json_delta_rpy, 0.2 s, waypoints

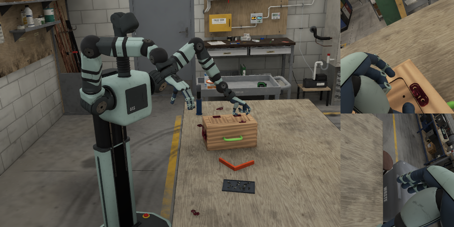R 530 -140 473, 0 0 -100, 100 0 0, 81, tips 13 -10 103, 18 89 104, 3 89 105, -11 90 102. L 420 536 186, 30 -31 -90, -72 -69 0, 31, tips 13 -10 91, 13 -69 91, 5 -37 62, -9 -34 55. Base. Camera 1312 -1108 892, -62 71 -34, 76 64 -5

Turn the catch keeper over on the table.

{"right": {"position": {"x": -0.1, "y": -0.1, "z": 0.1}, "rotation": {"roll": 0.0, "pitch": -0.1, "yaw": 0.0}, "thumb": {"thumb_x": -0.1, "thumb_y": 0.0, "thumb_z": 0.0}}, "left": {"position": {"x": -0.4, "y": -0.6, "z": 8.8}, "thumb": {"thumb_x": -0.3, "thumb_y": -0.6, "thumb_z": 0.0}, "index": {"index_x": 0.0, "index_y": -0.2, "index_z": 0.0}, "middle": {"middle_x": 0.0, "middle_y": -0.1, "middle_z": -0.5}, "ring": {"ring_x": 0.0, "ring_y": 0.0, "ring_z": -0.5}}, "base": {"forward": -0.1, "left": 0.1, "turn_left": 0.0}}
